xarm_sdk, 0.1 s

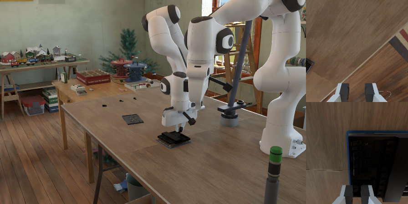R 350 2 52, 0 0 -100, 100 3 0, 11. L 558 391 321, 0 0 -100, 74 67 1, 22. Camera 1202 1146 635, -50 -82 -30, -85 52 -2
right.set_servo_cartesian([349.6, 1.8, 51.6, 179.9, 0.1, 91.9])
right.set_gripper_position(119)
left.set_servo_cartesian([558.3, 390.7, 321.1, 179.7, -0.1, 132.0])
left.set_gripper_position(235)

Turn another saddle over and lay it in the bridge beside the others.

right.set_servo_cartesian([350.6, 1.2, 49.6, 180.4, -0.2, 91.9])
right.set_gripper_position(73)
left.set_servo_cartesian([558.1, 390.9, 321.1, 179.7, -0.1, 132.0])
